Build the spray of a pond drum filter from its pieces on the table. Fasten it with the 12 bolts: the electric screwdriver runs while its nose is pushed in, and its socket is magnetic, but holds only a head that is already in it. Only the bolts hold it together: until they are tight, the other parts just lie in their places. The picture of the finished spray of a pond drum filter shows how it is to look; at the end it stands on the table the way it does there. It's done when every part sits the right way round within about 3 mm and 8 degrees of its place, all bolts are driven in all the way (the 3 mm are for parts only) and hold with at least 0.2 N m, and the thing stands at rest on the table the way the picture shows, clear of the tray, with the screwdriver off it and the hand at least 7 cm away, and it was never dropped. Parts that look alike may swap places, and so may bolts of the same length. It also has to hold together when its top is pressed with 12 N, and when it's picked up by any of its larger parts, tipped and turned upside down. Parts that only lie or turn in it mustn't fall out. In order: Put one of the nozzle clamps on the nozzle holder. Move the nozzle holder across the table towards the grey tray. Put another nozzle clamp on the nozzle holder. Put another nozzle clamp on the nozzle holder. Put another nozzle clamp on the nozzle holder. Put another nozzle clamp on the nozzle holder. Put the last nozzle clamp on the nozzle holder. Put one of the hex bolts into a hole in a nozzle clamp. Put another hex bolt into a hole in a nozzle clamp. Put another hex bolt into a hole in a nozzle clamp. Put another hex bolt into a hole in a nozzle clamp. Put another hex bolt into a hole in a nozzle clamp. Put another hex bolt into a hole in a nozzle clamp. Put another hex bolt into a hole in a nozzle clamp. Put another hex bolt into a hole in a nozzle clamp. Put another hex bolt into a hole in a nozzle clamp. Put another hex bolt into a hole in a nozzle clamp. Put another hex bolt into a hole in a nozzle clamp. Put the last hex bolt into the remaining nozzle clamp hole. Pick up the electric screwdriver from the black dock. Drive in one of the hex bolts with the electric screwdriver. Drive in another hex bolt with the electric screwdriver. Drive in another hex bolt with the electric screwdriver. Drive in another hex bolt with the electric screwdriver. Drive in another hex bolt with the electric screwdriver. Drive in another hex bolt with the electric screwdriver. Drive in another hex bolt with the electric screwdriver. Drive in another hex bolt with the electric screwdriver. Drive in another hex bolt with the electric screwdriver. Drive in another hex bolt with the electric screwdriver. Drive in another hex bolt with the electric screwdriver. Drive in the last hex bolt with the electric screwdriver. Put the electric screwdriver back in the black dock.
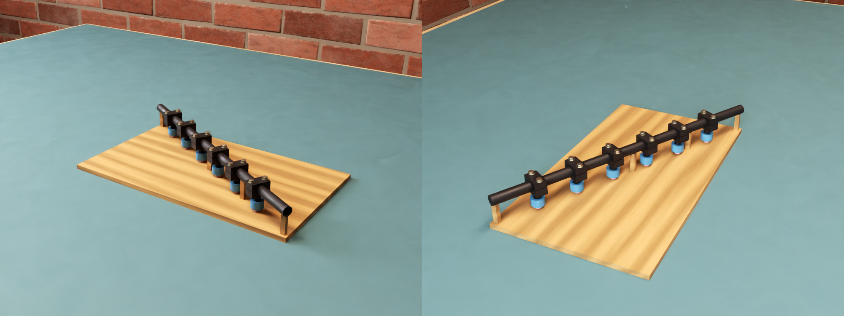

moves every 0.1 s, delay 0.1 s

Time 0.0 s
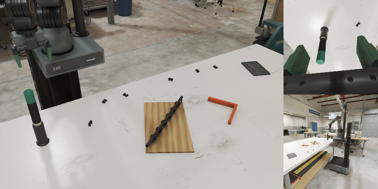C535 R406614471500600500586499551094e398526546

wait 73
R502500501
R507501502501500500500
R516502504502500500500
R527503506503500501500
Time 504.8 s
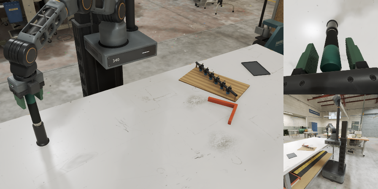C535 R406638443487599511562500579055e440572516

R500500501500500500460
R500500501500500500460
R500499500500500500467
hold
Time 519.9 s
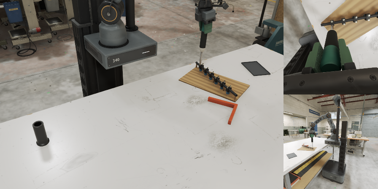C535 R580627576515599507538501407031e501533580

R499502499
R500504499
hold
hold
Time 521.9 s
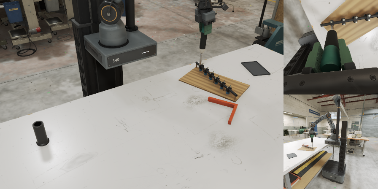C535 R580628575516599507538501407031e502533580

hold
hold
hold
hold
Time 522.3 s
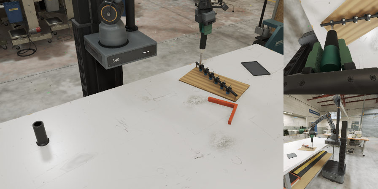C535 R580628575515599507538501407031e502533580

hold
R500504500
hold
hold
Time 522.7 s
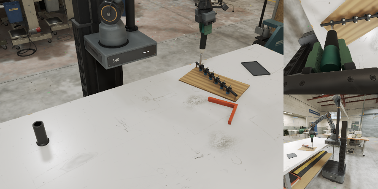C535 R580628575515599507538501407031e502534580

hold
R500504500
hold
hold
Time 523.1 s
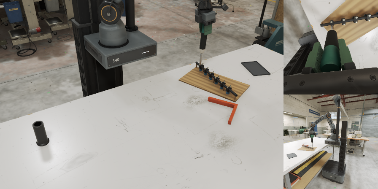C535 R580628575515599507538501407031e502534580

hold
R499504500
hold
hold
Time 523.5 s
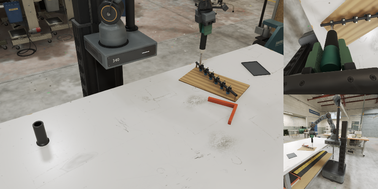C535 R580629575515599507538501407031e502534580

R500504500
hold
hold
hold
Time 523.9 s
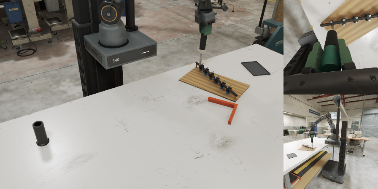C535 R580629575516599507538501407031e502534580

hold
R500504500
hold
hold
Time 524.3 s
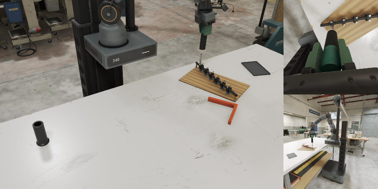C535 R580629575515599507538501407031e502534580

R500504500
hold
hold
R500504500
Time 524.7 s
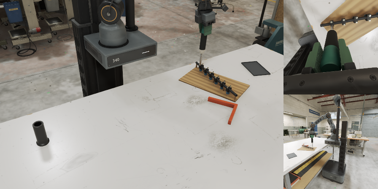C535 R580629575515599507538501407031e502534580

hold
hold
hold
R499504500
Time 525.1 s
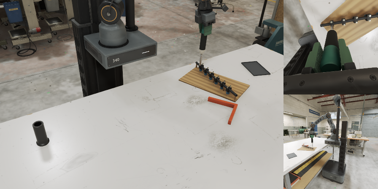C535 R580629575515599507538501407031e502534580

hold
R500504500
hold
hold
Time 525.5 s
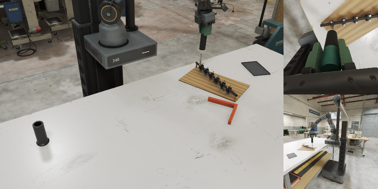C535 R580629575516599507538500407031e502534580

hold
hold
hold
R500504499
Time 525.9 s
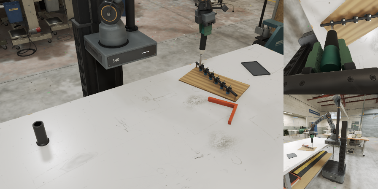C535 R580629576515599507538501408031e502534580

hold
R500504500
hold
hold
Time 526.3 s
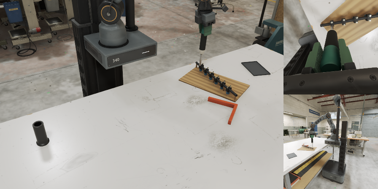C535 R580629575515599507538501407031e502534580

hold
hold
hold
hold
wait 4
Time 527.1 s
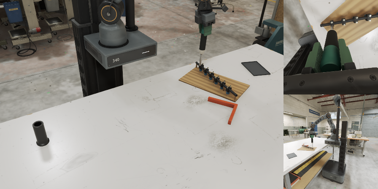C535 R580629575515599507538501407031e502534580

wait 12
R500502499
R500501499
R500500499
R501499497501500501500
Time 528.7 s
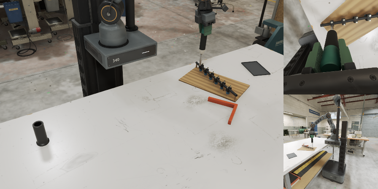C535 R580629575515599507538501407031e502534580

R503500491505500503500
R506502485510500504500
R507504481512500505500
R508505479513500505500
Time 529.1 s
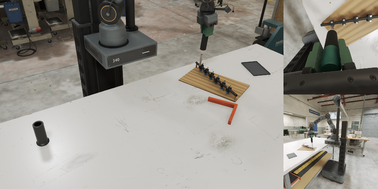C535 R582629572512598516538510408031e505536577

R508507479514500505500
R508507479513501505500
R506506483511501504500
R504505488508500503500
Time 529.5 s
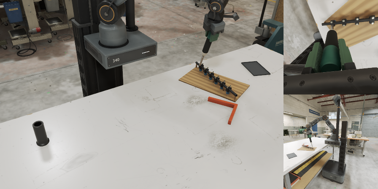C535 R586631562504593536536532412031e513543568

R502500494
R501494499
R501490503498500500500
R501490507496500500500
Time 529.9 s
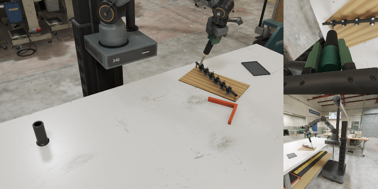C535 R587631559501591542535539415031e516547565

R501490518490501498500
R500488529483501497500
R497487533481500494500
R494489531483499492500
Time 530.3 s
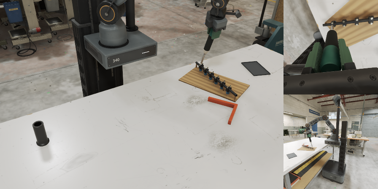C535 R587627567504596527535524409031e512541572

R493492522488499492500
R494495513493499495500
R496498505497500498500
R498498502499500499500
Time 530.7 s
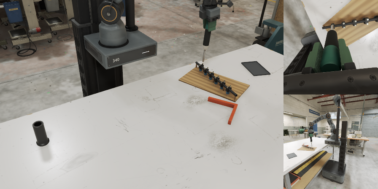C535 R585624577515599508537502407031e503534580

hold
hold
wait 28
R500500500
R500501500
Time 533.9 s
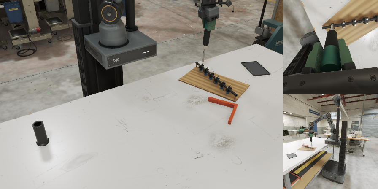C535 R584624577515599507537501407031e502534581

R500503500
R500504500
R500504500
R500503500
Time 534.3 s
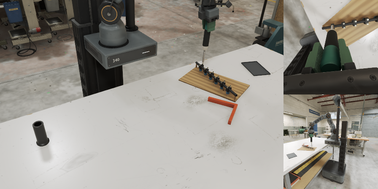C535 R584625577515599507537501407031e503534581

R500502500
R500502500
R500503500
hold
